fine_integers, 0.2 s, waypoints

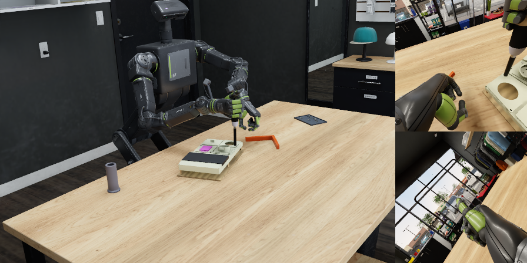R 698 -241 238, 80 59 7, 59 -80 9, 0, tips 66 95 80, 22 34 71, 5 29 65, -11 28 64, -28 40 72. L 612 -139 64, -3 -36 -93, -99 -14 8, 2, tips 18 -35 106, 18 -59 108, 7 -44 74, -10 -40 66, -21 -39 59. Base. Camera 1712 -1724 731, -62 71 -32, 76 64 -6
69845,-24122,23838,-17813,-6771,-19740,0,6552,9527,7968,2214,3371,7058,511,2899,6473,-1085,2799,6406,-2789,3995,7213,61208,-13891,6395,21475,-18407,3084,191,1793,-3452,10600,1837,-5929,10757,654,-4356,7387,-1018,-4033,6596,-2144,-3913,5923,0,0,0

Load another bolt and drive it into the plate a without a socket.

69882,-24092,23380,-17697,-6598,-19785,0,6403,9560,7954,2195,3681,6544,512,3358,5867,-1137,3035,5970,-2793,4002,7106,61234,-13889,6368,21460,-18436,3073,173,1797,-3458,10599,1834,-5929,10751,652,-4367,7390,-1023,-4024,6598,-2116,-3924,5920,-3,5,0
